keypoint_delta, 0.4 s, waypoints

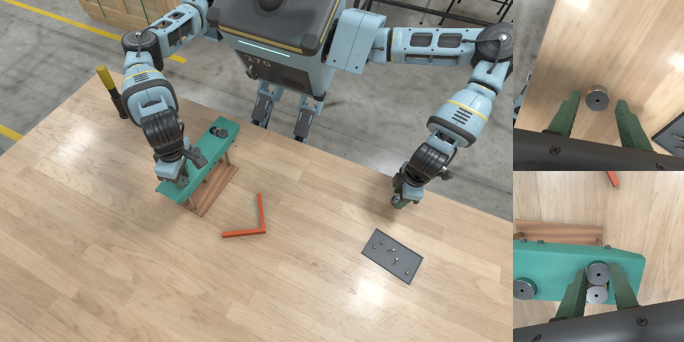R -216 713 438, -1 100 -1, -22 -1 -97, 30. L 423 868 455, 0 100 0, -22 0 -98, 46. Base. Camera 901, -2 84 54, 100 2 0

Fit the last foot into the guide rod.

R498502499499499488506499517 L499508501500500500500500500 B500500500
